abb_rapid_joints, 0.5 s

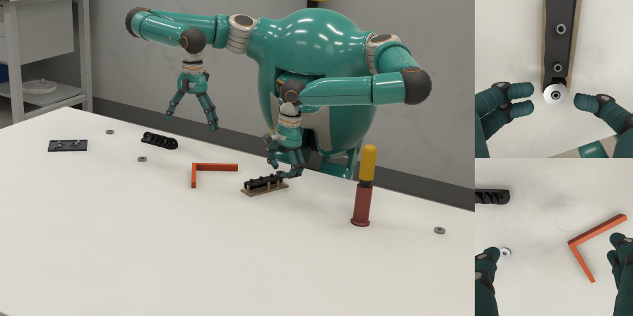R joints 102 79 -65 122 98 -90 -23, 436 -219 128, 0 0 -100, 0 100 0, 126, tips 0 -75 146, 12 74 147, -12 74 147. L joints 107 55 -80 111 -90 78 -40, 454 78 40, -2 -7 -100, -48 -87 7, 42, tips 0 30 130, 12 -29 130, -12 -29 131. Torso joints 381. Base. Camera 2035 654 772, -84 -38 -38, -43 90 5
T_ROB_R: MoveAbsJ [101.9,79.4,-64.7,122.4,97.7,-90.2,-22.6], vmax, fine, tool0;
T_ROB_R: g_MoveTo 126.1;
T_ROB_R: Set_thumb [0.0,-74.9,145.6];
T_ROB_R: Set_index [11.5,73.6,146.7];
T_ROB_R: Set_middle [-11.5,73.6,146.7];
T_ROB_L: MoveAbsJ [106.5,55.1,-80.2,111.0,-90.3,77.5,-39.7], vmax, fine, tool0;
T_ROB_L: g_MoveTo 41.8;
T_ROB_L: Set_thumb [0.0,30.1,130.0];
T_ROB_L: Set_index [11.5,-28.6,130.2];
T_ROB_L: Set_middle [-11.5,-29.1,130.8];
Set_torso [381.1];
Set_base [0.0,0.0,0.0];

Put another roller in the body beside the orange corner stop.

T_ROB_R: MoveAbsJ [102.0,79.5,-64.6,122.5,97.8,-90.2,-22.5], vmax, fine, tool0;
T_ROB_L: MoveAbsJ [107.0,68.0,-78.9,117.3,-86.6,77.4,-23.0], vmax, fine, tool0;
T_ROB_L: g_MoveTo 32.4;
T_ROB_L: Set_thumb [0.0,27.7,129.8];
T_ROB_L: Set_index [11.5,-26.9,131.1];
T_ROB_L: Set_middle [-11.5,-26.7,131.0];
